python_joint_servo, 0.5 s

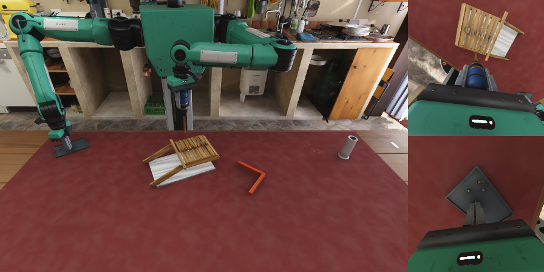R joints 64 104 -116 112 -107 41 117, 233 -599 17, 0 1 -100, -98 21 0, 2. L joints 86 14 -87 117 -93 93 121, 399 -42 271, 0 -1 -100, 29 -96 1, 36. Torso joints 685. Base. Camera 1194 -165 700, -77 21 -60, 25 97 1
right.servo_j([1.114, 1.811, -2.018, 1.963, -1.875, 0.712, 2.043])
right.gripper.move(0.002)
left.servo_j([1.506, 0.238, -1.524, 2.049, -1.616, 1.626, 2.107])
left.gripper.move(0.036)
torso.move(0.685)
base.move(0.000, 0.000, 0.000)

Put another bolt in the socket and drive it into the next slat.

right.servo_j([1.107, 1.850, -1.936, 2.010, -1.742, 0.790, 1.759])
right.gripper.move(0.000)
left.servo_j([1.533, 0.065, -1.497, 2.044, -1.576, 1.650, 2.275])
left.gripper.move(0.000)
